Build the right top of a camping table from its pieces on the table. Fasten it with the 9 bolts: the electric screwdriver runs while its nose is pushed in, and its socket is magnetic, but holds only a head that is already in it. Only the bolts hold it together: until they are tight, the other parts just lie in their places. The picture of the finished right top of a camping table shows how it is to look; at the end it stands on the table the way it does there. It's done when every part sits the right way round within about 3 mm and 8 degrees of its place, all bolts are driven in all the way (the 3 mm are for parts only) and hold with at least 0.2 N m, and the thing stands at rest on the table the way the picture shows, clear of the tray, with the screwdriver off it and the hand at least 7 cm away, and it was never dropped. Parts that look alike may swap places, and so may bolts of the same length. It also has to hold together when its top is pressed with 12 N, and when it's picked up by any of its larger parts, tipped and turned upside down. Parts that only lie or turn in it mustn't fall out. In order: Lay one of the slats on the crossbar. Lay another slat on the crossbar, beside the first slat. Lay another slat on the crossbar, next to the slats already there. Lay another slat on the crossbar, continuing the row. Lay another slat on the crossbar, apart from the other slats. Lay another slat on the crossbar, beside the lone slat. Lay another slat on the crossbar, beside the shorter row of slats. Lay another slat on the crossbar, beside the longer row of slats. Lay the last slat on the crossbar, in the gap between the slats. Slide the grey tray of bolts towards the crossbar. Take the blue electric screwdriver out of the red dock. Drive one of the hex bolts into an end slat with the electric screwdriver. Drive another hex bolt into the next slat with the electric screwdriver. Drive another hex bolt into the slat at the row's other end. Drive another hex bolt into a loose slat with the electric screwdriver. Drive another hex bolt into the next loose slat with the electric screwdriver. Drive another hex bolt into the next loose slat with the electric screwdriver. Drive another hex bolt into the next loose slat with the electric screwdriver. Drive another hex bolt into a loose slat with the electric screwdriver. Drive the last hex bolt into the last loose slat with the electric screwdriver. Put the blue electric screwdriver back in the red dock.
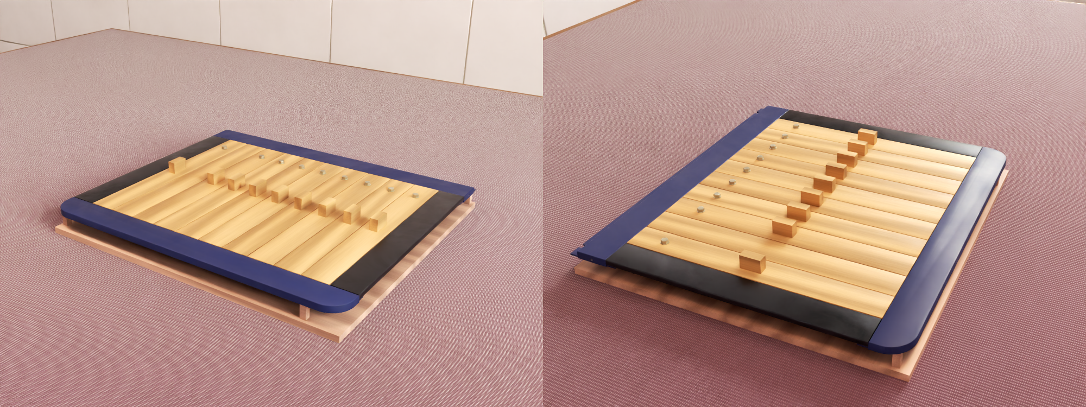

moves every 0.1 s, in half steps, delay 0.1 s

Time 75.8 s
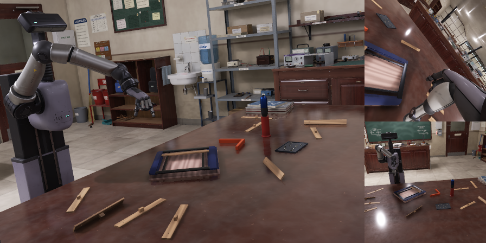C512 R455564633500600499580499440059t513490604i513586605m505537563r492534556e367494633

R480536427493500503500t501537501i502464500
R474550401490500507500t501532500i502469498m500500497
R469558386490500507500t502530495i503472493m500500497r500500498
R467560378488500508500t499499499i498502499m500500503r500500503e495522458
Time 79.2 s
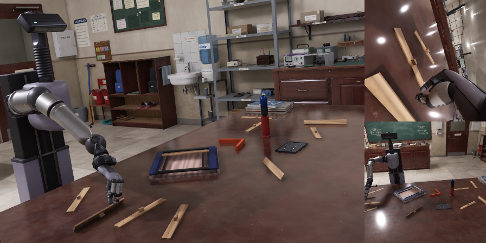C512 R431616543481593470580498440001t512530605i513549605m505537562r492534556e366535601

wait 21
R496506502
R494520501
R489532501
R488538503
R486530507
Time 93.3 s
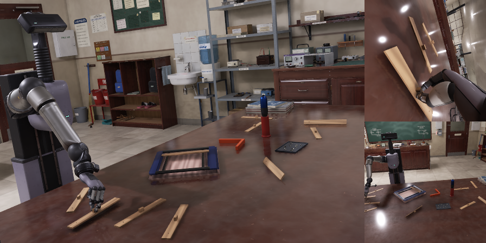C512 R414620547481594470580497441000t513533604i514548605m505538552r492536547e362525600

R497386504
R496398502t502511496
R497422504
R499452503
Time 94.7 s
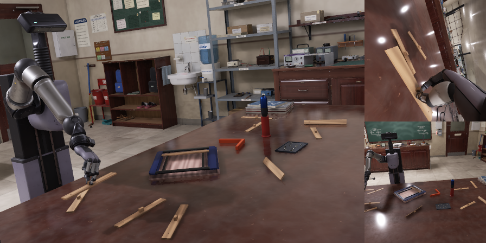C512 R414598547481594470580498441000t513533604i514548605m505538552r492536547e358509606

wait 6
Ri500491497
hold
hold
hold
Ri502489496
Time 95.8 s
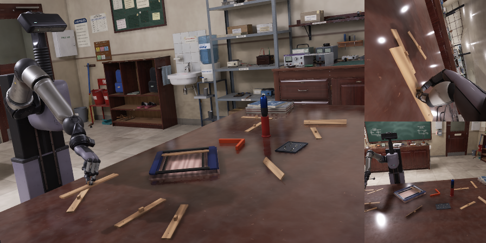C512 R414598547481594470580498441000t514533604i513549605m505538552r492536547e358509606

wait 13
Rt501511496
hold
hold
hold
hold
hold
hold
hold
hold
Rt500510496
hold
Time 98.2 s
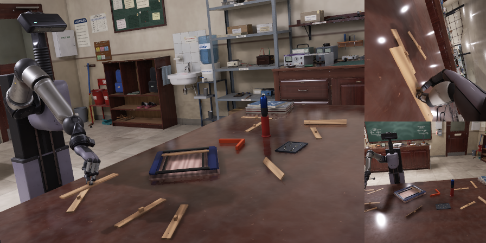C512 R414598547481594470580498441000t514533604i513549605m505538552r492536547e358509606

hold
hold
hold
B500502500
B500508500
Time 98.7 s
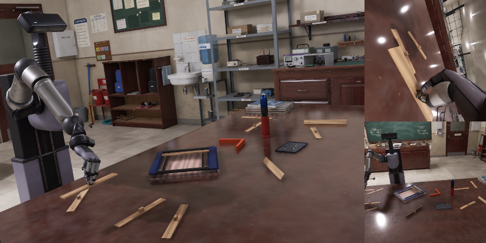C512 R414598547481594470580498441000t513533604i513549605m505538552r492536547e358509606

B499519500
B499531500
B498542500
B498551500
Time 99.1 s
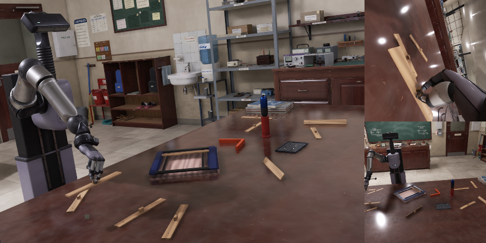C512 R418598553481594471580498441000t513533604i513549605m505538552r492536547e363509612

B497558500
B497562500
B497565501
B498566501
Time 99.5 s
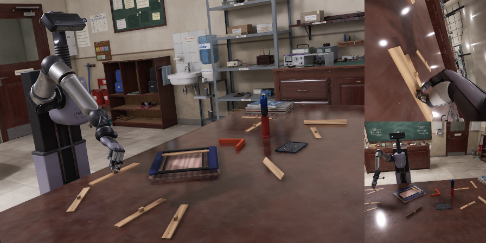C512 R432598573481594470580498441000t513533604i513549605m505538552r492536547e377509632

B498565500
B498561500
B498556500
B498548500
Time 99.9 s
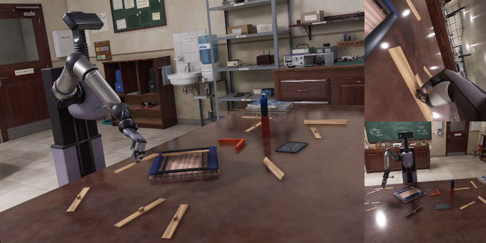C512 R449598596481593470581498441000t513533604i513549605m505538552r492536547e393509655

B498539500
B498529501
B499518500
B500507500
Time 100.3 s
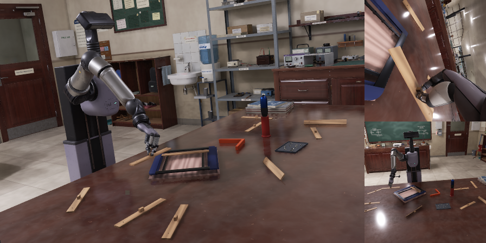C512 R460598610481593470581498441000t513533604i513549605m505538552r492536547e404509669

hold
Rt501511496
hold
hold
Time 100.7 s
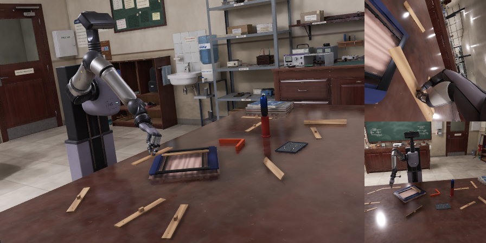C512 R460598611481594470581498441000t513533604i513549605m505538552r492536547e405509670

hold
hold
hold
hold
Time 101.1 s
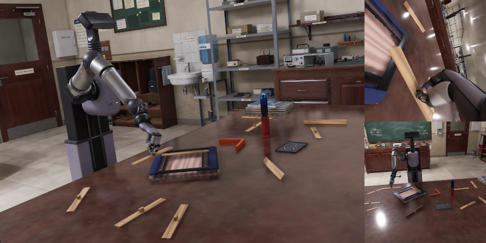C512 R460598611481594470581498441000t513533604i513549605m505538552r492536547e405509670

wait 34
Rt500511496
hold
hold
hold
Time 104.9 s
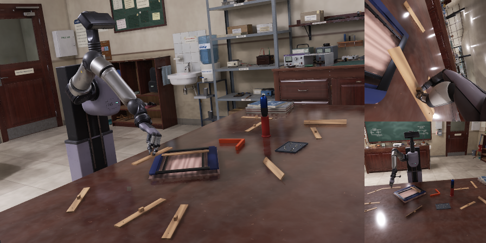C512 R460598611481594470581498441000t512533604i513549605m505538552r492536547e405509670

Rt501511496
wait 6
Rt502511496
hold
hold
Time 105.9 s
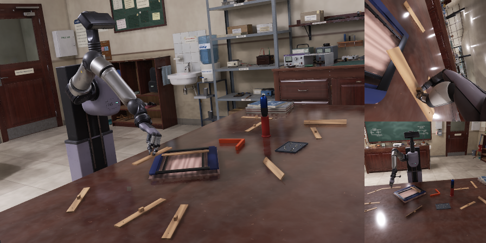C512 R460598611481594470581498441000t512533604i513549605m505538552r492536547e405509670

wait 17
R500498504500498500500
R503500512500492500500
R509500518500482500500
R512502530500470500500
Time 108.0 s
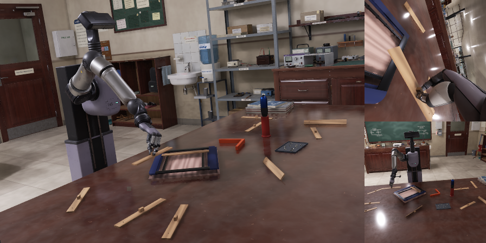C512 R460598612481594470581498442000t513533604i513549605m505538552r492536547e405509670

R516504539500460500500
R520506546502454499500
R522506550502452499500
R522506550502450499500
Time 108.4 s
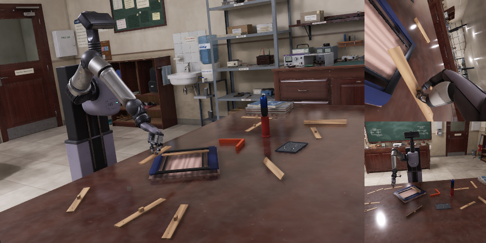C512 R463599617487594467591498458000t513533604i513549605m505538552r492536547e402508670

R522506550502450499500
R522506550502450499500
R522508550503452501500
R522508550503450501500
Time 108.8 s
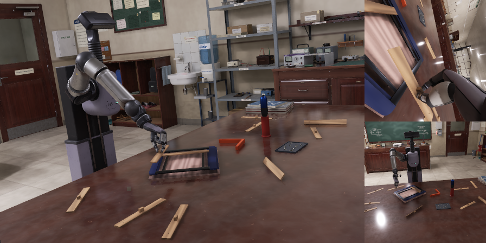C512 R466600624497594466599498485000t513533604i513549605m505538552r492536547e398509666

R523508547503450501500
R521508548502450499500i501490497
R521506548502452499500
R521506548502452499500e514508502
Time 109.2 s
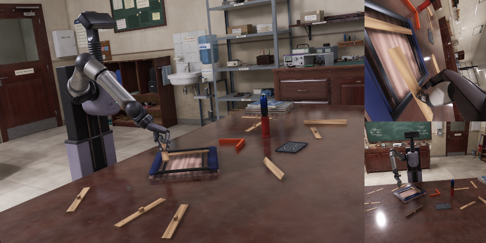C512 R470602631506594467599498513000t513533604i513549605m505538552r492536547e398510665

R523506547500450500500i502489496
R523506547500450500500
R522506545501450502500
R522506545503450501500
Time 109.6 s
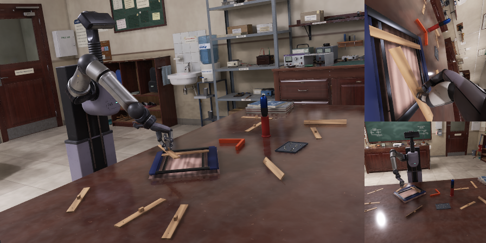C512 R473603639514594470592498539000t513534604i513549605m505538552r492536547e401512666

R520506546503452501500
R520508546503452501500
R522506545500452500500
R522508545501450502500
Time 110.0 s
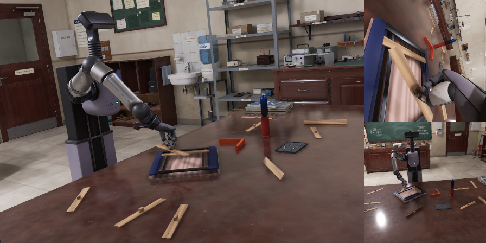C512 R477604645521595476578498563000t513534604i513549605m505538552r492536547e404515667

R524506544501450502500
R524508544501450502500
R522508545501450502500
R522508545500452500500
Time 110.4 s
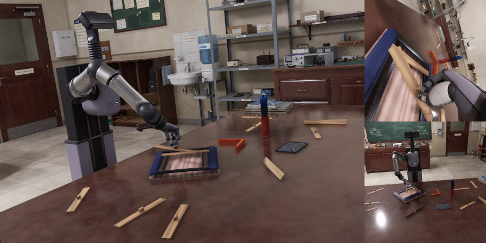C512 R481606653527595484555498584000t513534604i513549605m505538552r492536547e411520668

R520508546500452500500
R520508546501452502500
R522508545501450502500
R523506547501450502500
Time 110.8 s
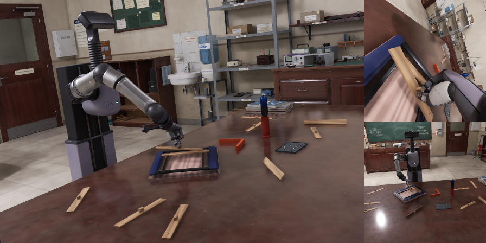C512 R484607659529595491534498594000t513534604i513549605m505538552r492536547e415524670

R524508544501452502500
R517512536501462502500
R512514525500474500500
R505510515
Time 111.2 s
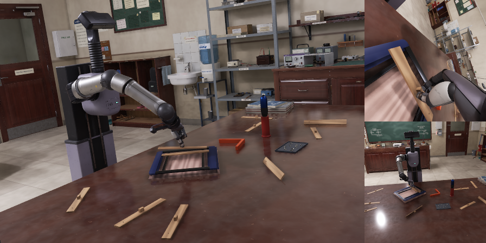C512 R488609666529596499508498600000t513534604i513549605m505538552r492536547e421532674

hold
hold
hold
hold
hold
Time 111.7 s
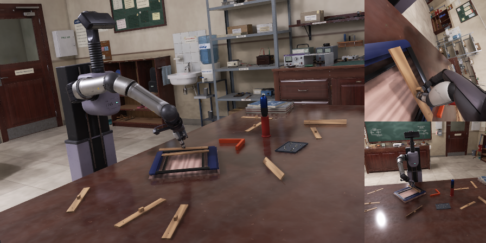C512 R489610667530596501502498600000t513534604i513549605m505538552r492536547e422534674

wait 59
Rt501510496
hold
hold
hold
hold
hold
hold
hold
hold
hold
R501502502
R499510503504502500500
R498522501507502501500
R496530500509504500500
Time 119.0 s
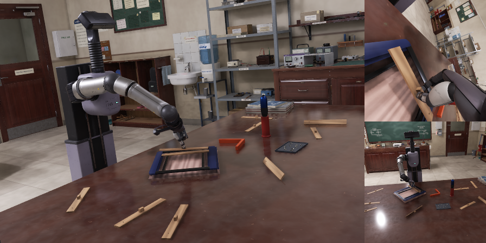C512 R489611667529596502502497600000t513533604i513549605m505538552r492536547e423535674

R496532500506504499500
R499528503503504496500
R502520504502502495500
R506512504
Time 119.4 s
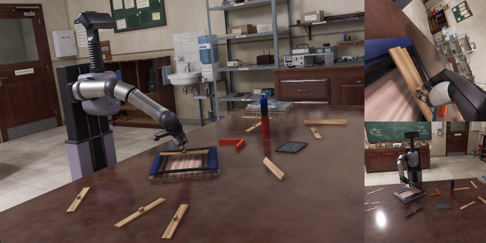C512 R488617667530595505504494600000t513533604i513549605m505538552r492536547e422540674

R509506505499500494500
R506504508499500494500
R501502511499500494500
R496502511499500494500
